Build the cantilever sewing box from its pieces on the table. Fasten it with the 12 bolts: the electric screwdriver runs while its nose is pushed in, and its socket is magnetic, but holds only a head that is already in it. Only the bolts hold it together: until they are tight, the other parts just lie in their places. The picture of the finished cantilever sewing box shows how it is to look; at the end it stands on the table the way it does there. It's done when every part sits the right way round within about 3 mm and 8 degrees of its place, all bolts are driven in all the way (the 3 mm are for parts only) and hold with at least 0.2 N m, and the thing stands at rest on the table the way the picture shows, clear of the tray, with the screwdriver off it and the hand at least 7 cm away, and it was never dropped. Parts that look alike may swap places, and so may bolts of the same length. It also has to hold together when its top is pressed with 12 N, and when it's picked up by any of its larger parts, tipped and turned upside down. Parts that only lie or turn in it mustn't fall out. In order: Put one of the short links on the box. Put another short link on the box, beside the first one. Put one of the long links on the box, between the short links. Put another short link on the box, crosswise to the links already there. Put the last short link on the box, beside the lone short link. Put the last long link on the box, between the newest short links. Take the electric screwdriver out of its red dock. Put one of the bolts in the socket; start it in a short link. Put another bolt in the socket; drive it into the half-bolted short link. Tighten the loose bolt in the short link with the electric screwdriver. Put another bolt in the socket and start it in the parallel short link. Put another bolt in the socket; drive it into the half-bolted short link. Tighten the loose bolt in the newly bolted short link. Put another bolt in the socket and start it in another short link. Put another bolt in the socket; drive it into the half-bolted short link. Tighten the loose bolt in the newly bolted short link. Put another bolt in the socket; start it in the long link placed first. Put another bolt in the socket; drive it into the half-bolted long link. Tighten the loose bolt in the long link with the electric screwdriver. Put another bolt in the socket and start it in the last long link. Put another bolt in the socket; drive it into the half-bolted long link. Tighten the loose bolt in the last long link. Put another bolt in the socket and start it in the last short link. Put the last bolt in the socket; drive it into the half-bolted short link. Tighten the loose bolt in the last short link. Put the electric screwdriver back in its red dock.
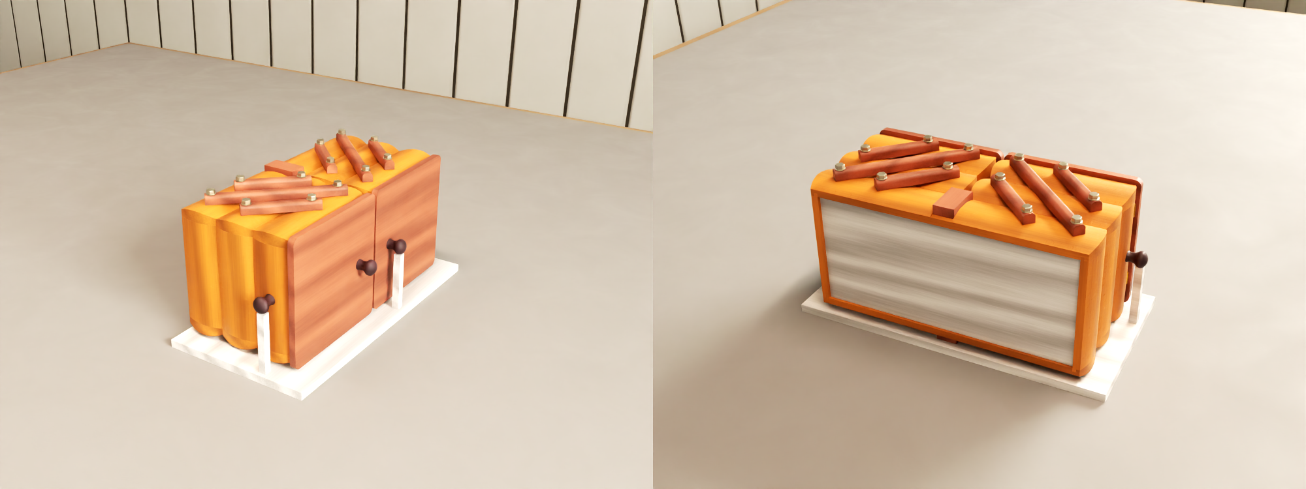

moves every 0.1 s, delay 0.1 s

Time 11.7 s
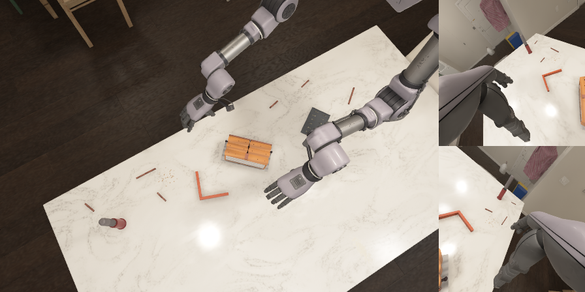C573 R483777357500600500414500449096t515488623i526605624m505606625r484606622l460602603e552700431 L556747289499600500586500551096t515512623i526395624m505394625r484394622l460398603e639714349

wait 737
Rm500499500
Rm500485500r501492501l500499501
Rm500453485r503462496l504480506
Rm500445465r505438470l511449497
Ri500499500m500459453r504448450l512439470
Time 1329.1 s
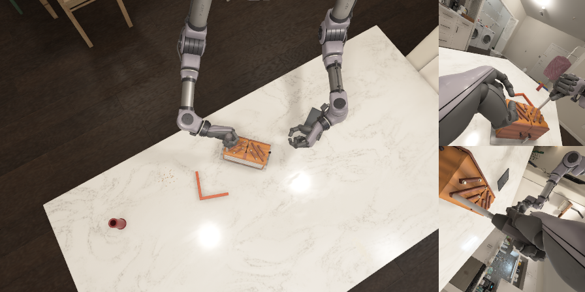C573 R518777324549527417585508553000t564597578i520532576m505529563r490528559l473539571e476749427 L572789344407536505508506600001t515465608i522442609m505456574r489460566l473462559e615753444

hold
hold
hold
hold
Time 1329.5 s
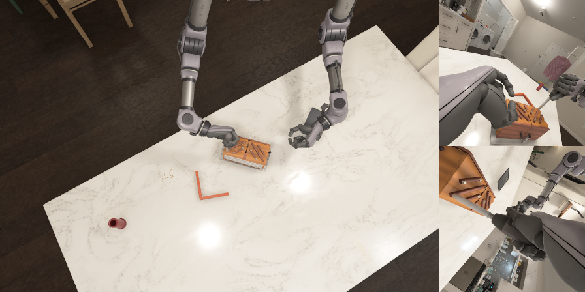C573 R518777324549527417585508552000t564597578i520532576m505529563r490528559l473539571e476749427 L572789344407536505508506600001t515465608i522442609m505456574r489460566l473462559e615753444

hold
hold
hold
hold
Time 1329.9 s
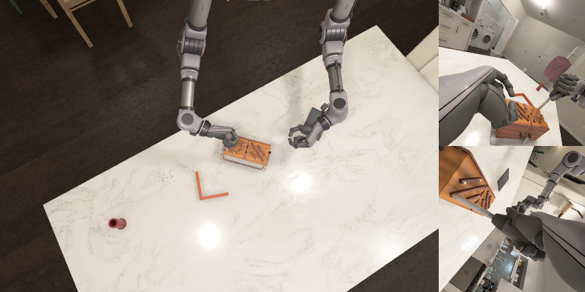C573 R518777324549527417585508552000t564597578i520532576m505529563r490528559l473539571e476749427 L572789344407536505508506600001t515465608i522442609m505456574r489460566l473462559e615753444

hold
hold
hold
hold
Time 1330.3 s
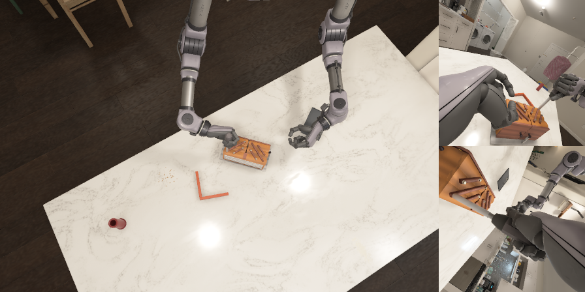C573 R518777324549527417585508552000t564597578i520532576m505529563r490528559l473539571e476749427 L572789344407536505508506600001t515465608i522442609m505456574r489460566l473462559e615753444

hold
hold
hold
hold
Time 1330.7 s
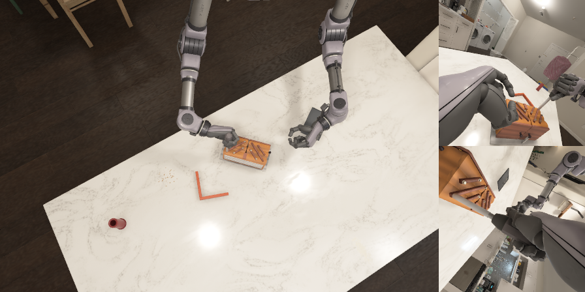C573 R518777324549527417585508552000t564597578i520532576m505529563r490528559l473539571e476749427 L572789344407536505508506600001t515465608i522442609m505456574r489460566l473462559e615753444

hold
hold
hold
hold
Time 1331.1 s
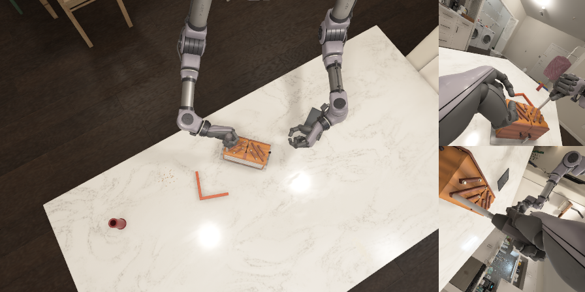C573 R518777324549527417585508552000t564597578i520532576m505529563r490528559l473539571e476749427 L572789344407536505508506600001t515465608i522442609m505456574r489460566l473462559e615753444

hold
hold
hold
hold
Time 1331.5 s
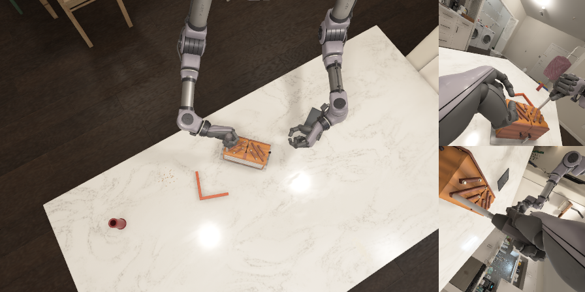C573 R518777324549527417585508552000t564597578i520532576m505529563r490528559l473539571e476749427 L572789344407536505508506600001t515465608i522442609m505456574r489460566l473462559e615753444

hold
hold
hold
hold
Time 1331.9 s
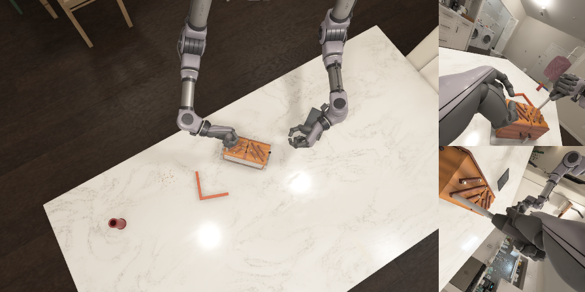C573 R518777324549527417585508552000t564597578i520532576m505529563r490528559l473539571e476749427 L572789344407536505508506600001t515465608i522442609m505456574r489460566l473462559e615753444

hold
hold
hold
hold
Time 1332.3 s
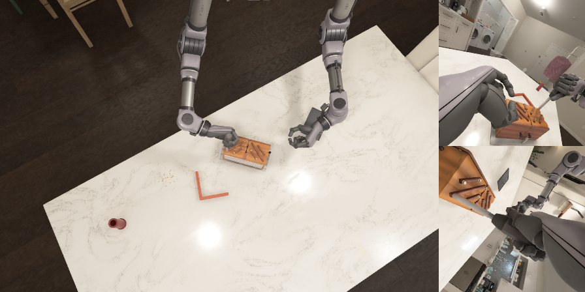C573 R518777324549527417585508552000t564597578i520532576m505529563r490528559l473539571e476749427 L572789344407536505508506600001t515465608i522442609m505456574r489460566l473462559e615753444

R500503502499497500500
R500500502499496500500
R501489501500497500500
R501480501
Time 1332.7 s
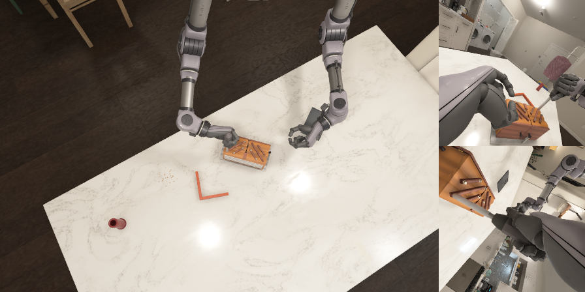C573 R518776324552527419583509555000t564597578i520532576m505529563r490528559l473539571e476748426 L572789344407536505508506600001t515465608i522442609m505456574r489460566l473462559e615753444

R501482500
hold
hold
hold
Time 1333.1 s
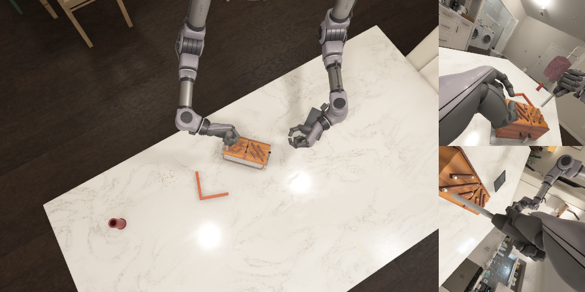C573 R518771325552527419582509556000t564596578i520532576m505529563r490528559l473539571e475748427 L572789344407536505508506600001t515465608i522442609m505456574r489460566l473462559e615753444

hold
R500499499500500500500
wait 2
R500500501
R504500503
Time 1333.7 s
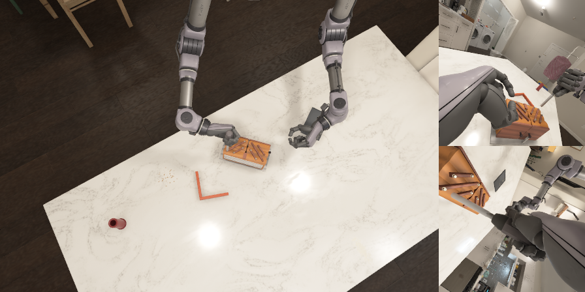C573 R518771324552526419582509556000t564596578i520532576m505529563r490528559l473539571e475748427 L572789344407536505508506600001t515465608i522442609m505456574r489460566l473462559e615753444

R510500506
R519500510
R526500514
R529501517
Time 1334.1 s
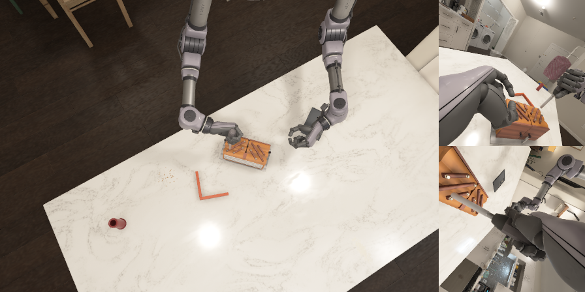C573 R524771327552526419583509556000t564596578i520532576m505529563r490528559l473539571e479750431 L572789344407536505508506600001t515465608i522442609m505456574r489460566l473462559e615753444

R529503517
R525504515
R519504511
R512504507
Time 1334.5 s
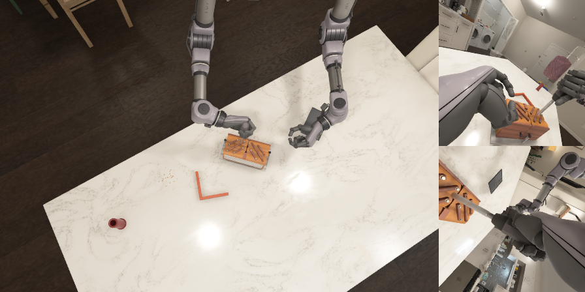C573 R534772333552526419583509555000t564596578i520532576m505529563r490528559l473539571e485752436 L572789344407536505508506600001t515465608i522442609m505456574r489460566l473462559e615753444

R506504503
hold
hold
hold
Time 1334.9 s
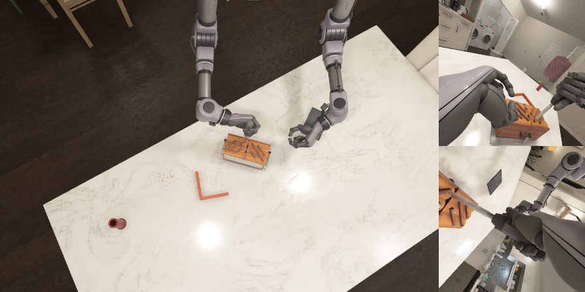C573 R538774335552526419583509556000t564596578i520532576m505529563r490528559l473539571e488752437 L572789344407536505508506600001t515465608i522442609m505456574r489460566l473462559e615753444

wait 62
R499500501
R499501501
R498502501
R499504500
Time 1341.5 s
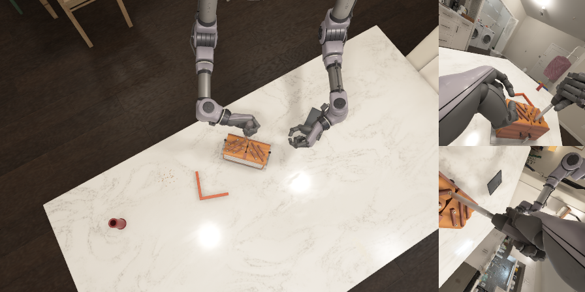C573 R537774336552526419582509556000t564596578i520532576m505529563r490528559l473539571e488752438 L572789344407536505508506600001t515465608i522442609m505456574r489460566l473462559e615753444

R499504500
R500504500
R500505500
hold
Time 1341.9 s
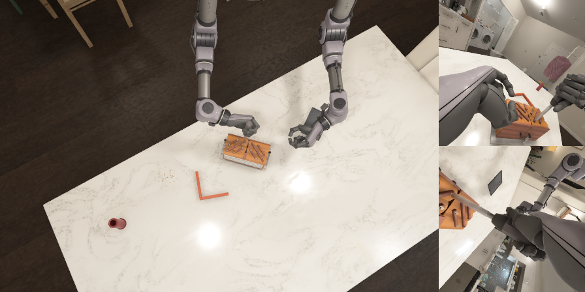C573 R537775335552526419582509556000t564597578i520532576m505529563r490528559l473539571e488752437 L572789344407536505508506600001t515465608i522442609m505456574r489460566l473462559e615753444

R500504501
hold
R500503501
hold
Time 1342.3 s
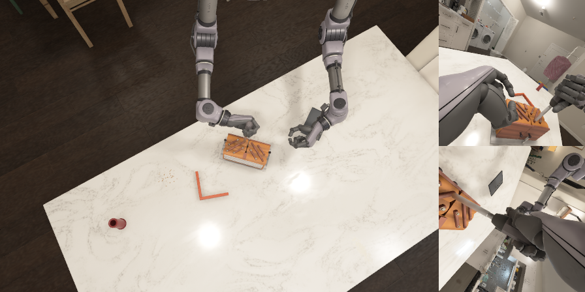C573 R537776335552527419582509556000t564597578i520532576m505529563r490528559l473539571e488752437 L572789344407536505508506600001t515465608i522442609m505456574r489460566l473462559e615753444

R500503501
hold
hold
R499503501
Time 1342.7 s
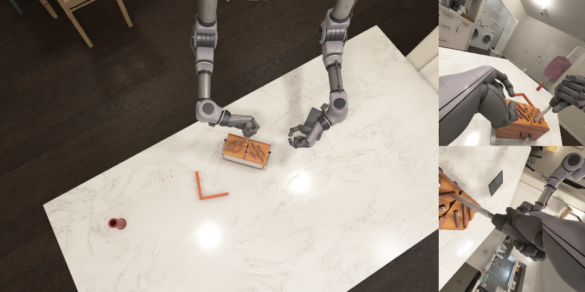C573 R537776335552527419582509556000t564597578i520532576m505529563r490528559l473539571e488752437 L572789344407536505508506600001t515465608i522442609m505456574r489460566l473462559e615753444

hold
hold
R500504501
hold
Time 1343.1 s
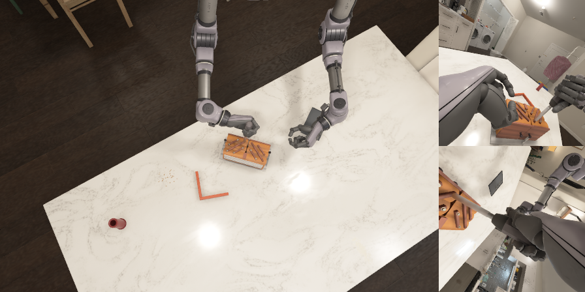C573 R537776335552527419582508556000t564597578i520532576m505529563r490528559l473539571e488752437 L572789344407536505508506600001t515465608i522442609m505456574r489460566l473462559e615753444

hold
hold
hold
hold
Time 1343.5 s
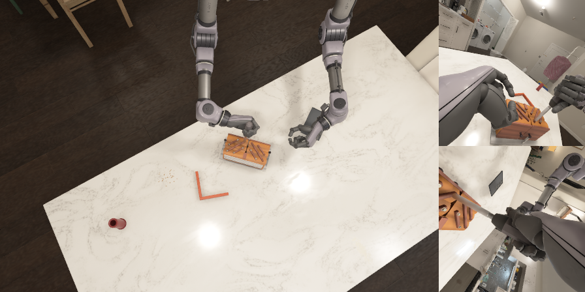C573 R537776335552527419582508556000t564597578i520532576m505529563r490528559l473539571e488752437 L572789344407536505508506600001t515465608i522442609m505456574r489460566l473462559e615753444

hold
R500503501
hold
R500504501
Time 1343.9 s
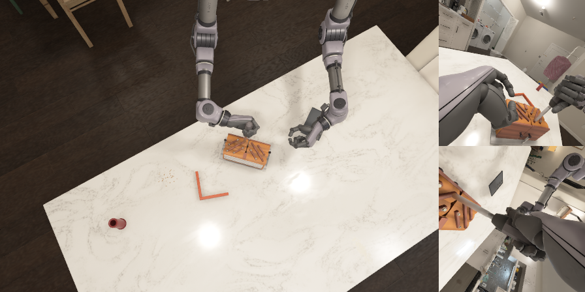C573 R537776335552527419582508556000t564597578i520532576m505529563r490528559l473539571e488752437 L572789344407536505508506600001t515465608i522442609m505456574r489460566l473462559e615753444

hold
hold
hold
hold
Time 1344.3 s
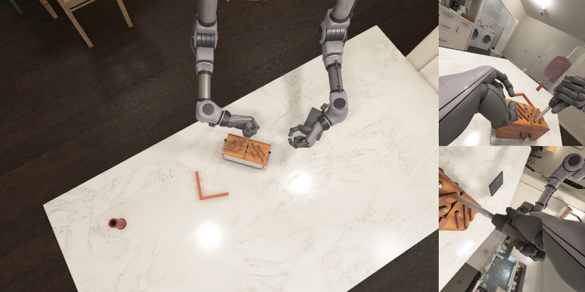C573 R537777335552527419582508556000t564596578i520533576m505529564r490528560l473540571e488752437 L572789344407536505508506600001t515465608i522442609m505456574r489460566l473462559e615753444

hold
hold
hold
hold
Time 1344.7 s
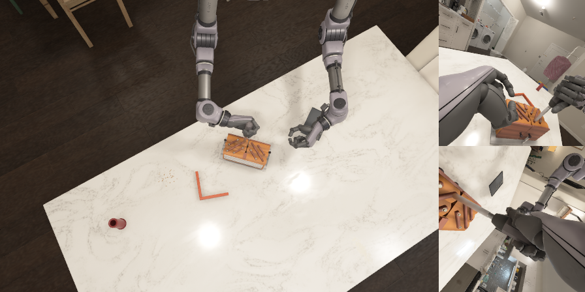C573 R537777335552527419582508556000t564597578i520533576m505529563r490528559l473539571e488752437 L572789344407536505508506600001t515465608i522442609m505456574r489460566l473462559e615753444

hold
hold
hold
hold
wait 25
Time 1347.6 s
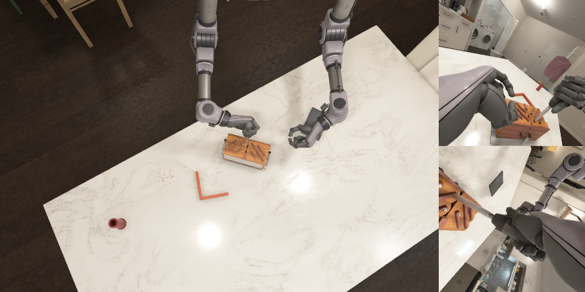C573 R537777335552527419582508556000t564597578i520533576m505529563r490528559l473539571e488752437 L572789344407536505508506600001t515465608i522442609m505456574r489460566l473462559e615753444

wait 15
R500503502499497500500
R501501502499495500500
R500491502
R500482501
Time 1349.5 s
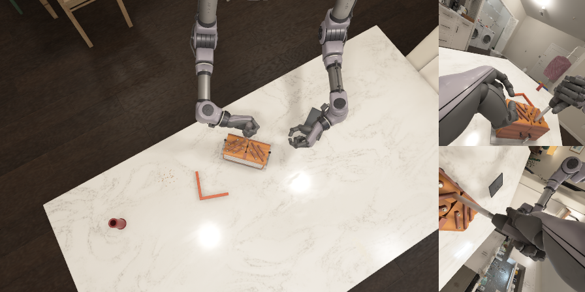C573 R538776336555527421580509559000t564597578i520532576m505529563r490528559l473539571e487752436 L572789344407536505508506600001t515465608i522442609m505456574r489460566l473462559e615753444

R500483501
hold
hold
hold
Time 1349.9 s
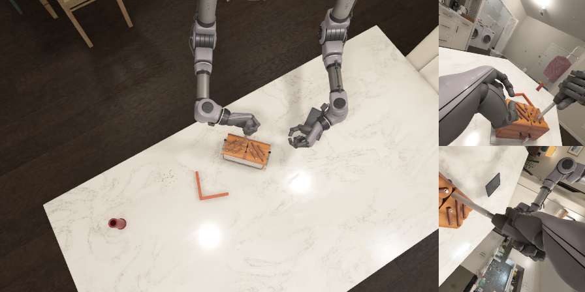C573 R538771336556526421580509559000t564596578i520532576m505529563r490528559l473539571e487752436 L572789344407536505508506600001t515465608i522442609m505456574r489460566l473462559e615753444

hold
hold
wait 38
R500497501500499499500 L501501501498502498500
R501495502499499498500 L502502502496504495500
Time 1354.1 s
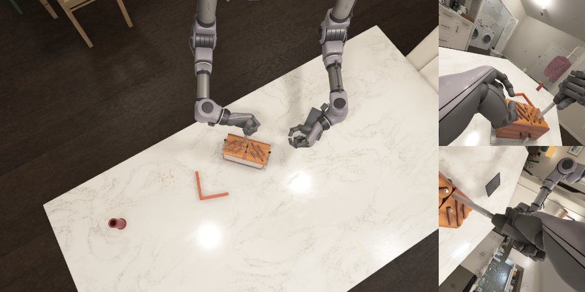C573 R538771336556525421580509560000t564596578i520532576m505529563r490528559l473539571e487752436 L572789344407537506509506599001t515465608i522442609m505456574r489460566l473462559e615753444

R501492505498498497500 L504504504493507490500
R502489509497497495500 L506507508490511485500
R502486511495497494500 L508509510488515481500
R502486511494497493500 L509509511486518480500
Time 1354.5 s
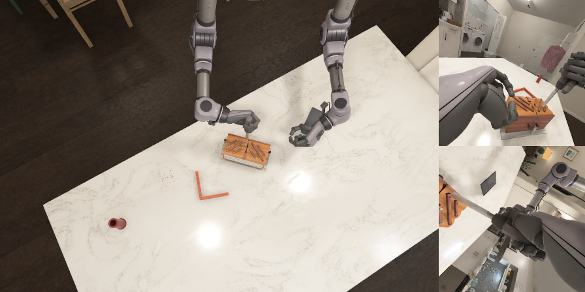C573 R538767339560519422578507562000t564596578i520532576m505529563r490528559l473539571e487752437 L574792347415552512522515596001t515465608i522442609m505456574r489460566l473462559e616753443

R502485510495496493500 L509510511486519480500
R503483510495496492500 L509511512486520480500
R503483511494496492500 L508511512486521481500
R503484511494496492500 L508510513486522482500
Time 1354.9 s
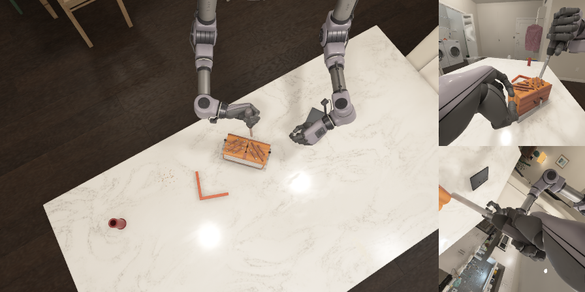C573 R540759344566504425575503566000t564596578i520532576m505529563r490528559l473539571e488752441 L580798353442579519556523579001t515465608i522442609m505456574r489460566l473462559e616753441

R503485510495496493500 L508510513487523484500
R503485510495496493500 L509511513487524484500
R503485510494496493500 L510511512488525485500
R502486510494496492500 L510511513489526486500
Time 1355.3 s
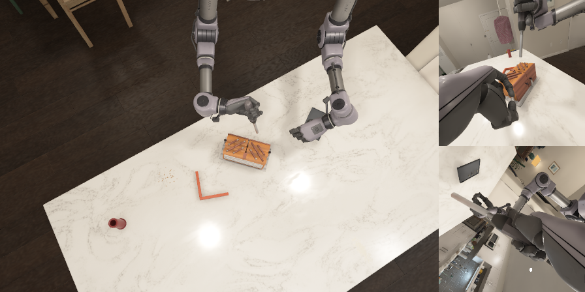C573 R541753349570491429572501570000t564596578i520532576m505529563r490528559l473539571e489752443 L585804359468593517584520550001t515465608i522442609m505456574r489460566l473462559e613753439

R502486509495496492500 L509512513490526488500
R502485509495496493500 L509513514490527489500
R504484509494496493500 L510513514491528490500
R504484510494496493500 L510512514492528491500
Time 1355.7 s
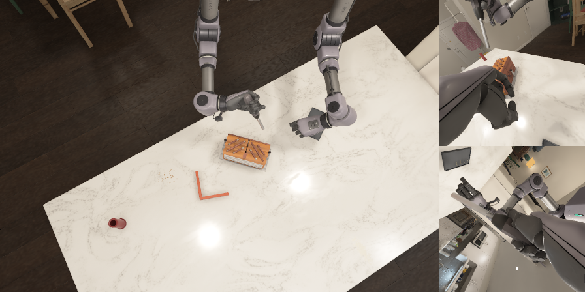C573 R542746353572477434568499574000t564596578i520532576m505529563r490528559l473539571e491753444 L590809364489599511599510512001t515465608i522442609m505456574r489460566l473462559e608752436

R505484510494496492500 L510514514493530491500
R504485511495496492500 L509515514494530493500
R504485510495496493500 L509515514495530495500
R504486509495496493500 L511514514496531496500
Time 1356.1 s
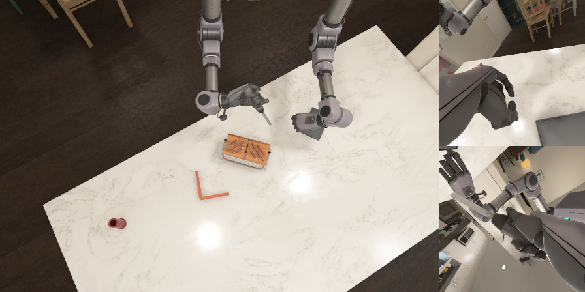C573 R544740357572465440564498577000t564596578i520532576m505529563r490528559l473539571e494753445 L594815369501600503597500475001t515465608i522442609m505456574r489460566l473462559e605752435

R503488507495496494500 L513514514497532497500
R502491506496497495500 L515513514498532498500
R501494503 L514513515499531500500
R501497502 L513515515501531501500
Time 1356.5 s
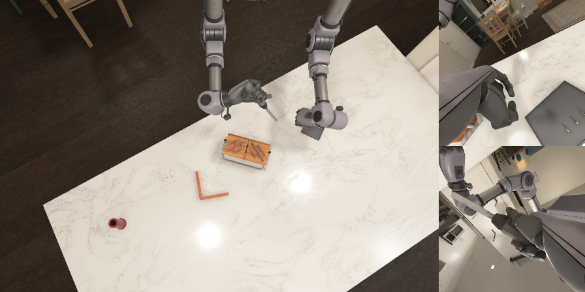C573 R545735360571456445560498580000t564596578i520532576m505529563r490528559l473539571e497753445 L600820375504600497576495435001t515465608i522442609m505456574r489460566l473462559e601752432

L511515514502529501500
R500499499500500500500 L511513512503527502500
L509509509502520502500
L506506506501513501500
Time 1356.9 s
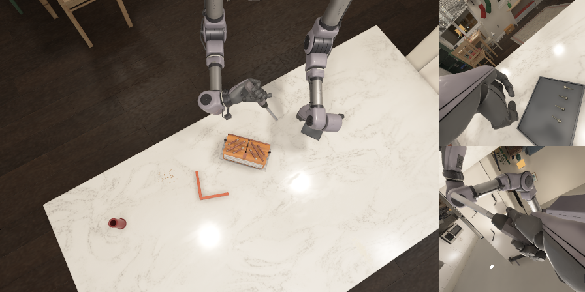C573 R545735360571455446560498580000t564596578i520532576m505529563r490528559l473539571e498753445 L605826381500600499542499409001t515465608i522442609m505456574r489460566l473462559e599751430

R500500500 L502503503501507500500
L500502501501503500500
L500500499
hold
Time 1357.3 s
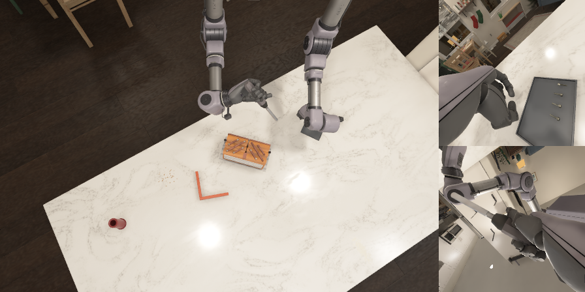C573 R545735361571455446560498580000t564596578i520532576m505529563r490528559l473539571e497753445 L606827382499600500535500406001t515465608i522442609m505456574r489460566l473462559e599751429

hold
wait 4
B500505495
B499518483
B498535467
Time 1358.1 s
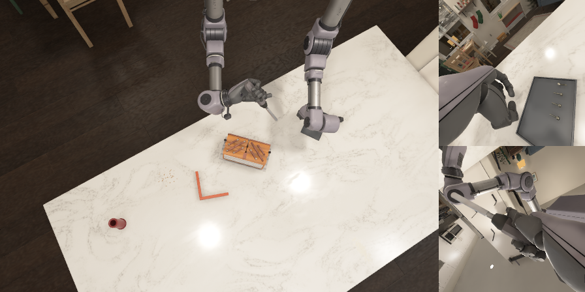C573 R545735361570456444562498579000t564596578i520532576m505529563r490528559l473539571e500753446 L606827381499600500534500406001t515465608i522442609m505456574r489460566l473462559e601751428

B497546456
R503499500500500500500 B497551452
B497546456
B498533468
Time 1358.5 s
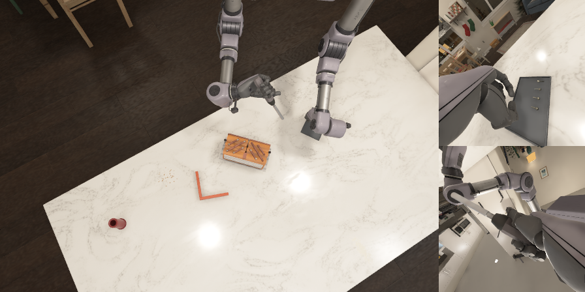C573 R554735364562455436571498570000t564596578i520532576m505529563r490528559l473539571e519753454 L618827376500600500521500402001t515465608i522442609m505456574r489460566l473462559e617751424

B499516484
hold
hold
R499500500
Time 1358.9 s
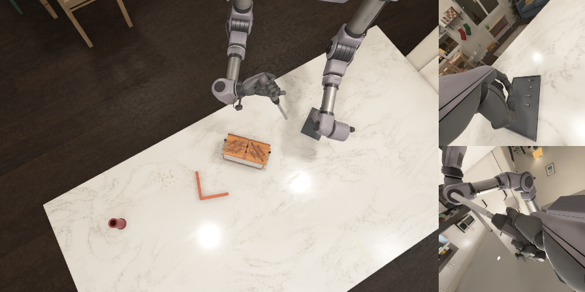C573 R555735364561455434573498568000t564596578i520532576m505529563r490528559l473539571e523753455 L619827374499600500519500402001t515465608i522442609m505456574r489460566l473462559e620751422

hold
hold
hold
hold
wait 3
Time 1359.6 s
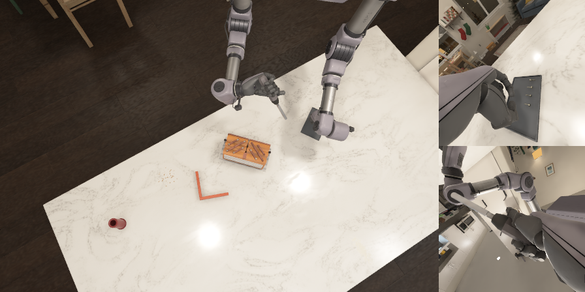C573 R555735364561455434573498568000t564596578i520532576m505529563r490528559l473539571e523753455 L619827374500600500519500402001t515465608i522442609m505456574r489460566l473462559e620751422

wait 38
L500501500
L503508500
L507516500500499500500
L508522500
L506523500499499500500
